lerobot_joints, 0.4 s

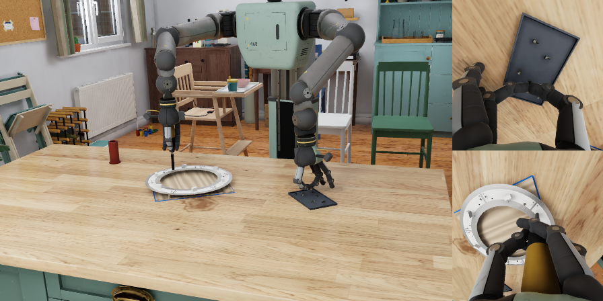R joints 85 14 -101 60 -73 1 -74, 650 -103 115, 6 5 -100, -86 -50 -7, 21, tips 0 -3 143, 23 -8 140, 0 36 147, -23 -9 141. L joints 87 42 -125 68 -57 5 -79, 586 427 28, 2 10 -99, 95 -33 -1, 0, tips 0 9 129, 23 -78 145, 0 -5 131, -23 -84 143. Torso joints 768. Base. Camera 1987 1095 622, -78 -56 -28, -57 82 -4
{"right_j1.pos": 85.2, "right_j2.pos": 14.3, "right_j3.pos": -100.8, "right_j4.pos": 59.7, "right_j5.pos": -72.8, "right_j6.pos": 1.3, "right_j7.pos": -73.8, "right_grip.pos": 17, "right_thumb_x.pos": 0.0, "right_thumb_y.pos": -2.8, "right_thumb_z.pos": 143.1, "right_index_x.pos": 23.0, "right_index_y.pos": -7.9, "right_index_z.pos": 140.1, "right_middle_x.pos": 0.0, "right_middle_y.pos": 36.0, "right_middle_z.pos": 146.7, "right_ring_x.pos": -23.0, "right_ring_y.pos": -8.9, "right_ring_z.pos": 140.6, "left_j1.pos": 87.2, "left_j2.pos": 42.3, "left_j3.pos": -124.6, "left_j4.pos": 68.2, "left_j5.pos": -56.5, "left_j6.pos": 4.9, "left_j7.pos": -79.3, "left_grip.pos": 0, "left_thumb_x.pos": 0.0, "left_thumb_y.pos": 9.4, "left_thumb_z.pos": 128.8, "left_index_x.pos": 23.0, "left_index_y.pos": -77.6, "left_index_z.pos": 145.1, "left_middle_x.pos": 0.0, "left_middle_y.pos": -4.6, "left_middle_z.pos": 130.6, "left_ring_x.pos": -23.0, "left_ring_y.pos": -84.3, "left_ring_z.pos": 142.9, "t1.pos": 767.6, "forward.pos": 0.0, "left.pos": 0.0, "turn_left.pos": 0.0}

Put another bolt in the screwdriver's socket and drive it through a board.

{"right_j1.pos": 85.8, "right_j2.pos": 14.2, "right_j3.pos": -102.9, "right_j4.pos": 60.1, "right_j5.pos": -71.8, "right_j6.pos": 2.8, "right_j7.pos": -73.0, "right_grip.pos": 5, "right_thumb_x.pos": 0.0, "right_thumb_y.pos": 14.1, "right_thumb_z.pos": 133.2, "right_index_x.pos": 23.0, "right_index_y.pos": -7.3, "right_index_z.pos": 140.3, "right_middle_x.pos": 0.0, "right_middle_y.pos": 8.0, "right_middle_z.pos": 139.2, "right_ring_x.pos": -23.0, "right_ring_y.pos": -8.3, "right_ring_z.pos": 140.9, "left_j1.pos": 88.3, "left_j2.pos": 43.6, "left_j3.pos": -122.9, "left_j4.pos": 70.6, "left_j5.pos": -58.3, "left_j6.pos": 5.1, "left_j7.pos": -75.5, "left_grip.pos": 0, "left_thumb_x.pos": 0.0, "left_thumb_y.pos": 5.4, "left_thumb_z.pos": 126.0, "left_index_x.pos": 23.0, "left_index_y.pos": -78.2, "left_index_z.pos": 144.9, "left_middle_x.pos": 0.0, "left_middle_y.pos": 2.1, "left_middle_z.pos": 127.2, "left_ring_x.pos": -23.0, "left_ring_y.pos": -88.7, "left_ring_z.pos": 139.9, "t1.pos": 768.3, "forward.pos": 0.0, "left.pos": 0.0, "turn_left.pos": 0.0}
